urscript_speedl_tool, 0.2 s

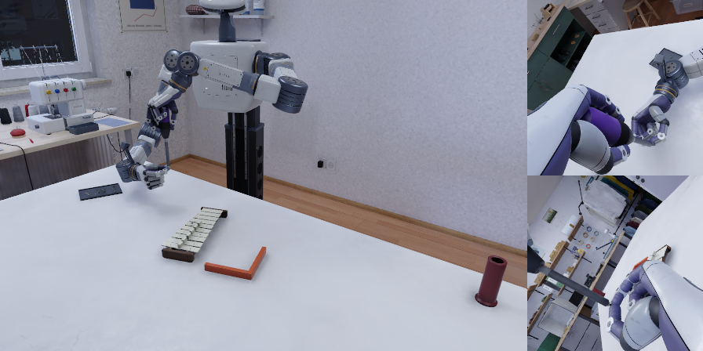R -314 473 1202, 98 -17 -1, -1 0 -100, 0, tips 18 40 106, 19 52 108, 7 45 63, -10 43 56, -22 42 51. L -323 324 1203, 3 100 2, 97 -4 25, 28, tips 14 -23 124, 24 -65 125, 6 -66 126, -10 -43 56, -22 -42 51. Base. Camera 617, 0 38 93, 100 -1 0

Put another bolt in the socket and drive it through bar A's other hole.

speedl(in_tool([0.000, 0.000, 0.000, 0.00, 0.00, 0.00]), a=5) # right
rq_move(255) # right
set_thumb([0.000, 0.000, 0.000]) # right
set_index([0.000, 0.000, 0.000]) # right
set_middle([0.000, 0.000, 0.000]) # right
set_ring([0.000, 0.000, 0.000]) # right
set_little([0.000, 0.000, 0.000]) # right
speedl(in_tool([-0.006, 0.001, 0.003, 0.00, 0.00, -0.50]), a=5) # left
rq_move(220) # left
set_thumb([0.000, 0.000, 0.000]) # left
set_index([0.000, 0.000, 0.000]) # left
set_middle([0.000, 0.000, 0.000]) # left
set_ring([0.000, 0.000, 0.000]) # left
set_little([0.000, 0.000, 0.000]) # left
set_base([0.000, 0.000, 0.00])
